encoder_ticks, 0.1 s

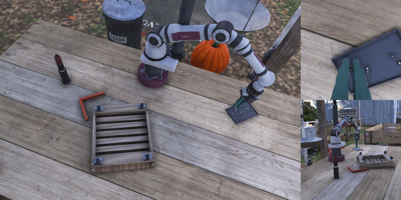R joints -84 58 69 -20 73 51, 50 475 42, -2 -14 -99, -22 97 -14, 6. Camera 806 200 986, -54 -13 -83, -33 94 7
1094,2705,2830,1816,2878,2630,6

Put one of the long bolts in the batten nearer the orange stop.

1116,2690,2872,1759,2977,2471,0
